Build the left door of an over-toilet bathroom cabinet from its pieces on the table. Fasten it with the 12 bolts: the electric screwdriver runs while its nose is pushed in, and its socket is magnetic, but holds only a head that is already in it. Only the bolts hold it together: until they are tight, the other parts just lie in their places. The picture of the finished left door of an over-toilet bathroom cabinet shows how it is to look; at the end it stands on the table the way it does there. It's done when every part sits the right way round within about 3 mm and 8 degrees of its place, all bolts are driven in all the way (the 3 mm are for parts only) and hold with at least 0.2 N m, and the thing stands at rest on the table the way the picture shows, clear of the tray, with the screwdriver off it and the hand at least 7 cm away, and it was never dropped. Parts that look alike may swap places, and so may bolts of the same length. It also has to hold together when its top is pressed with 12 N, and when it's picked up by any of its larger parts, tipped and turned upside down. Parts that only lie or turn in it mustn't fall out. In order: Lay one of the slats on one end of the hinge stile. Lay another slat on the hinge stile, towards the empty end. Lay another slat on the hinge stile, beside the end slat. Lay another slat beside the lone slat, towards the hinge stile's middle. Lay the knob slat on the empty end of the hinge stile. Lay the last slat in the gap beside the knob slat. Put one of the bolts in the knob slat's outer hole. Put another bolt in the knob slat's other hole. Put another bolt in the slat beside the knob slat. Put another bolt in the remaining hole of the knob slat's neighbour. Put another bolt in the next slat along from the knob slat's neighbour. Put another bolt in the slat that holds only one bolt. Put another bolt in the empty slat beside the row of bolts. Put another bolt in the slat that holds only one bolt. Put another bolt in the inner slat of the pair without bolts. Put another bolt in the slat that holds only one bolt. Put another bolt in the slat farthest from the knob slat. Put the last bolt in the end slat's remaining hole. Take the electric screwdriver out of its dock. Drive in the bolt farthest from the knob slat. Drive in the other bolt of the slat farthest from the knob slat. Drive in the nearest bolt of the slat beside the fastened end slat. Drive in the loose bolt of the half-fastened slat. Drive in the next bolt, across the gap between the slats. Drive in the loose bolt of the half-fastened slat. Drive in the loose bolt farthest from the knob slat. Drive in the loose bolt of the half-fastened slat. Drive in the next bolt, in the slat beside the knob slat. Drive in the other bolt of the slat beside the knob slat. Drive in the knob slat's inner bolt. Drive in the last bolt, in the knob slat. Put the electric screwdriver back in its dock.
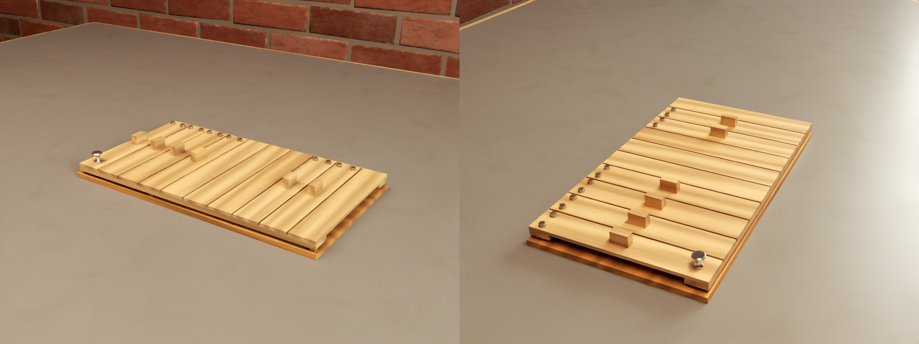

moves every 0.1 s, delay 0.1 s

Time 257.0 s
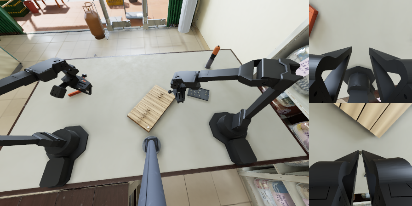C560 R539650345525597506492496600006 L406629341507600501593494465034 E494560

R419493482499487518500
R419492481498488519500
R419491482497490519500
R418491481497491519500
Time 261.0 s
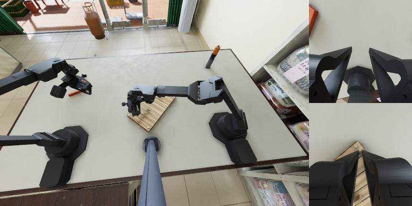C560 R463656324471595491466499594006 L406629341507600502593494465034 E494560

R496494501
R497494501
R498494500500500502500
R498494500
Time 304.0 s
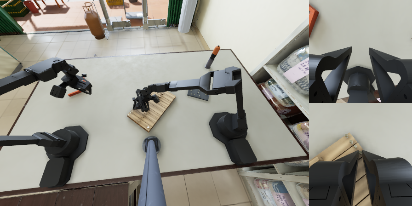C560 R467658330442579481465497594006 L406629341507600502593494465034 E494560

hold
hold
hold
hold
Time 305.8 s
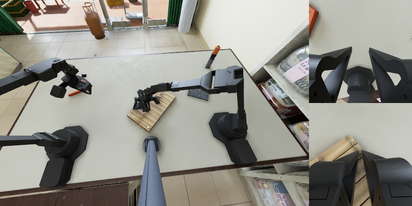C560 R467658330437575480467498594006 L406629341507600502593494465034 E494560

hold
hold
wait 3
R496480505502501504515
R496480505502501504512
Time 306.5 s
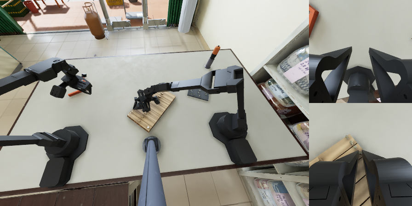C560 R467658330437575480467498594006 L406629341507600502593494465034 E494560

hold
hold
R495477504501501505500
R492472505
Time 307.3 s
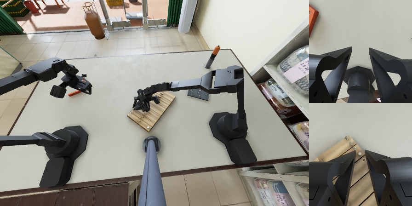C560 R467657331436574480467497594018 L406629341507600502593494465034 E494560

R501457507503501503493
R515464512505502498500
R532472518508503493500
R550480525511505488500
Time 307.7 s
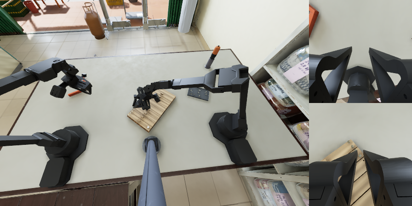C560 R468651331437575481468497595011 L406629341507600502593494465034 E494560

R560484531513505484500
R565485534514506482500
R567486534514506481500
R568487533514506480500
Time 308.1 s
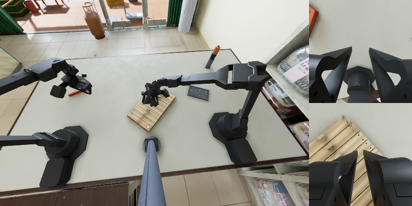C560 R485650338452587492472493596011 L406629341507600502593494465034 E494560

R568488532513506480500
R569488532511507479500
R570488533510509478500
R570488533508510478500
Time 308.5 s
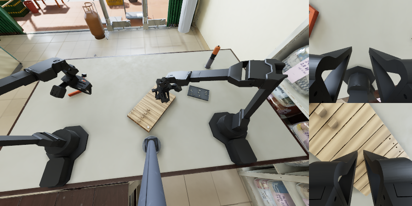C560 R507651347475597506475488596011 L406629341507600502593494465034 E494560

R570488532507511478500
R570487531505512477500
R570489530503513476500
R571493528501514475500
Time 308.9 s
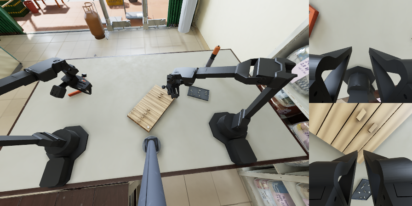C560 R529651356502599513483488598011 L406629341507600502593494465034 E494560

R570495527499516475500
R570496527497517476500
R569497527495518476500
R568497527494518477500
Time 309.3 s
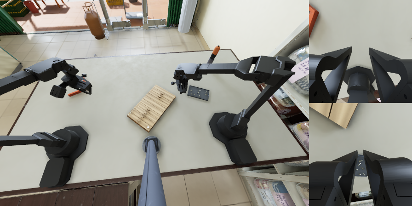C560 R551650364531595509495492600011 L406629341507600502593494465034 E494560

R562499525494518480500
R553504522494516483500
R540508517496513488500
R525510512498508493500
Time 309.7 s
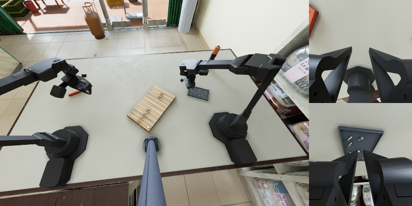C560 R572651371553584493513500599011 L406629341507600502593494465034 E494560

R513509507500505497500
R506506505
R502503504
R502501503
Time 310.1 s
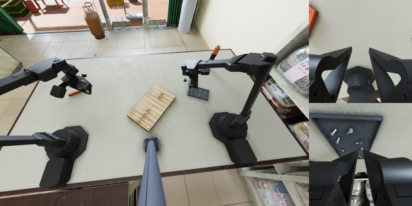C560 R578655373558580486520502598011 L406629341507600502593494465034 E494560

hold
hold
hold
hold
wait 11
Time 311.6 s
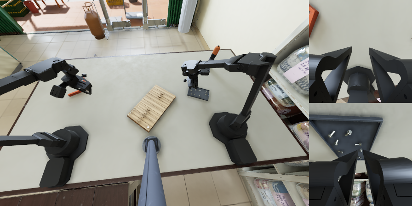C560 R578656373558580486520502598011 L406629341507600502593494465034 E494560

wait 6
R504498502
R510498501502503501500
R515501500502505501500
R518506499502506501500
R515508499502505500500
R509508500
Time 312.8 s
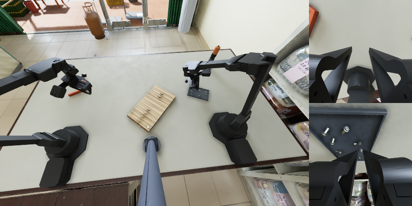C560 R582658372558580484523503597011 L406629341507600502593494465034 E494560

R505506501
R502505502
hold
R502500502
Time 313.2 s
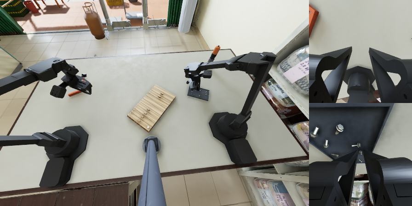C560 R584661372558580484525502597011 L406629341507600502593494465034 E494560

R502500502501501500489
hold
hold
hold
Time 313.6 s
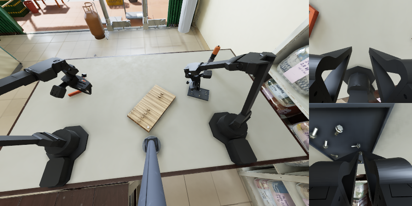C560 R584661372558580484525502597006 L406629341507600502593494465034 E494560

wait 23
R501499502
R500495503501501501500
R499489504502500501500
R499485504
R499481504503500502500
R498476505
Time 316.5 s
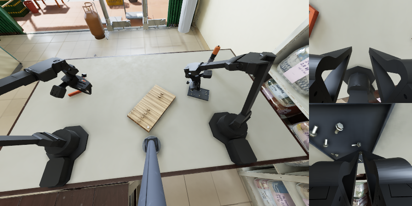C560 R584660372558579483525502597006 L406629341507600502593494465034 E494560

R497471505
R489467502503497504500
R477465499503492506500
R458468493504485511500
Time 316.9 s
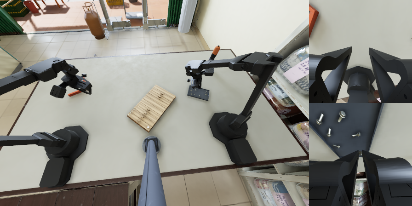C560 R584654372558580484524502597006 L406629341507600502593494465034 E494560

R439474488505479515500
R427480484504475519500
R423485482503474521500
R422490481501475520500
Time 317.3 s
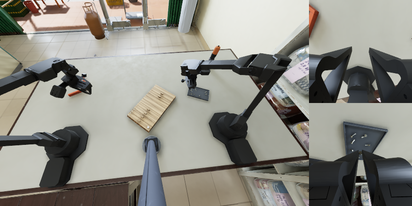C560 R567649367549587497503502600006 L406629341507600502593494465034 E494560

R422494480500476520500
R421495479499477520500
R420496478497478519500
R419495477496480519500
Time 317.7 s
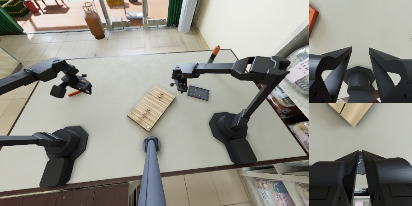C560 R545649360530595505477502597006 L406629341507600502593494465034 E494560

R419493476496481519500
R419492476495482519500
R420492475494483519500
R420491475493484519500
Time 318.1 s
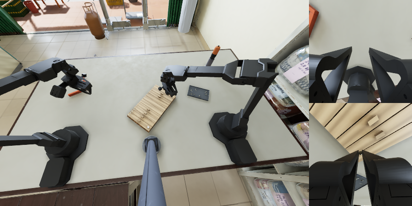C560 R521649353512599504457502590006 L406629341507600502593494465034 E494560

R421491475493485519500
R421489474492486519500
R421489473492487518500
R422488473491488518500
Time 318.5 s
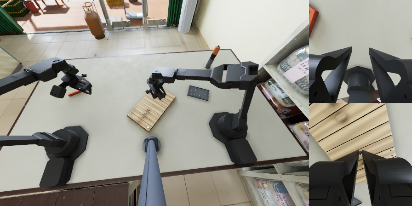C560 R498649345494600495443501582006 L406629341507600502593494465034 E494560

R423489473491489517500
R431492474491490515500
R440497476492492513500
R457501481495494511500
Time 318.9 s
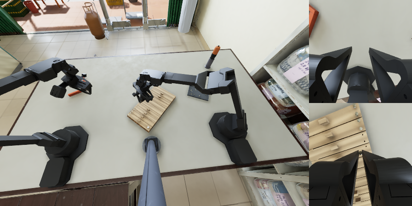C560 R476650337481597484434499575006 L406629341507600502593494465034 E494560

R473503487
R486502492499497505500
R493501496
R496498497500499502500
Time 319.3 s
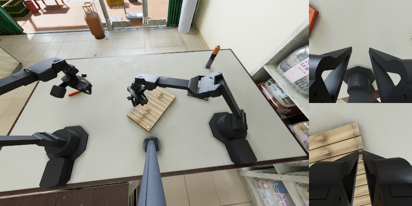C560 R469654333477595479431499573006 L406629341507600502593494465034 E494560

hold
hold
hold
hold
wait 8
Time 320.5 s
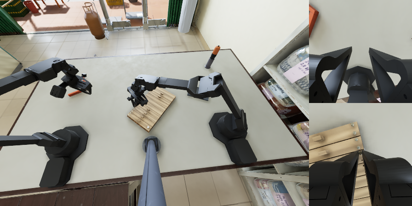C560 R469655333477595479431499572006 L406629341507600502593494465034 E494560

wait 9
R498493498
R499494499499501501500
R499495499499500501500
R498495500
R498496500
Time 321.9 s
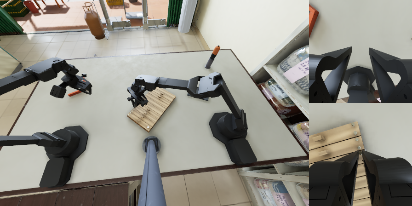C560 R469655333477595478431500572006 L406629341507600502593494465034 E494560

R498496501
R497495501
R497496501
hold
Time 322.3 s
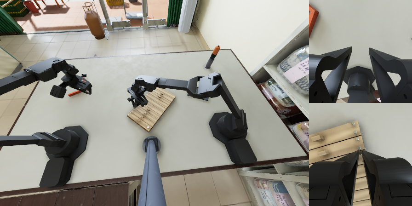C560 R469656333477595478431500573006 L406629341507600502593494465034 E494560

R498496501
hold
R498495501
R498495501
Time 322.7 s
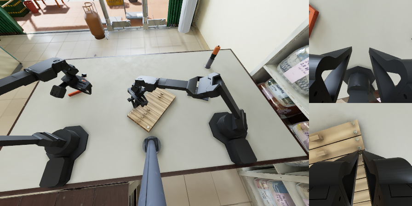C560 R469657333477595478431500573006 L406629341507600502593494465034 E494560

R497494501500500503500
R497488502497500508500
R496481504494500513500
R497479504491500517500
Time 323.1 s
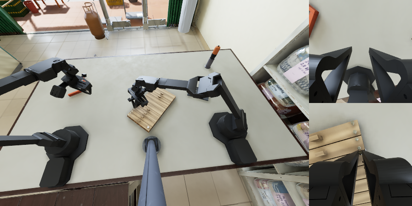C560 R469657333475594476431500572006 L406629341507600502593494465034 E494560

R497479504488501519500
R497480505487501520500
R497480505487502520500
R497479505489502519500
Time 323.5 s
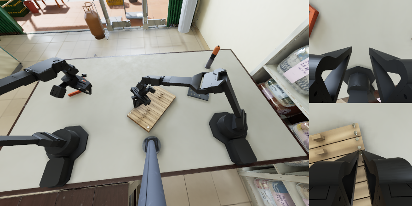C560 R470658333461585464430498572006 L406629341507600502593494465034 E494560

R496478505491502517500
R496478505494502513500
hold
hold
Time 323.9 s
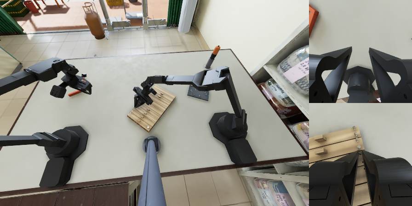C560 R470658333451575456431497573006 L406629341507600502593494465034 E494560

hold
hold
hold
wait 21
R496479505502500504514
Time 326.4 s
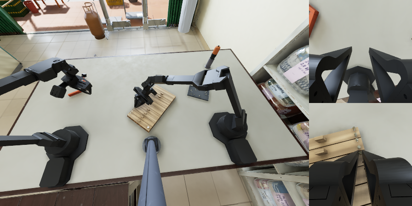C560 R470658333450574455432498573006 L406629341507600502593494465034 E494560

R496479505502500504512
hold
hold
hold
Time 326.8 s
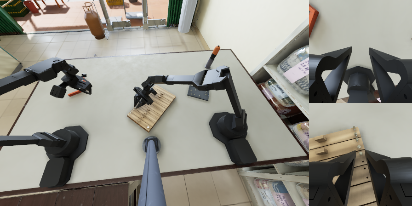C560 R470658333450574455432498573018 L406629341507600502593494465034 E494560

R494475505501501505500
R493471506
R492467506502502506500
R492463507502502506500
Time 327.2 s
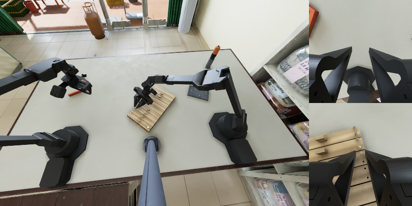C560 R470658333450574455431498573018 L406629341507600502593494465034 E494560

R493459506
R494455505502501505493
R504458508501503501500
R517465513500507494500
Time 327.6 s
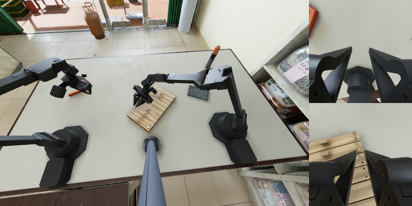C560 R470653334450574455432498574012 L406629341507600502593494465034 E494560

R534472521499513487500
R551479529499518479500
R560483534499522475500
R564484536499524473500
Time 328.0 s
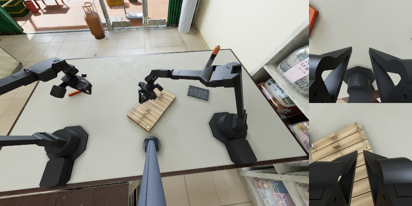C560 R481650338458581459444513582011 L406629341507600502593494465034 E494560

R566485535499525473500
R567485534499526473500
R568486534500527473500
R568486533500528473500
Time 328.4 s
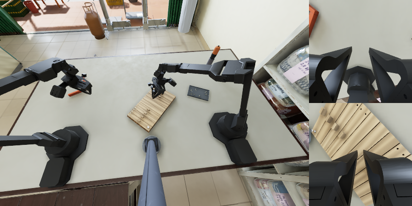C560 R502650348477591465476529593011 L406629341507600502593494465034 E494560

R568486533500530473500
R568486533499531472500
R569489532499532471500
R570494531497532470500
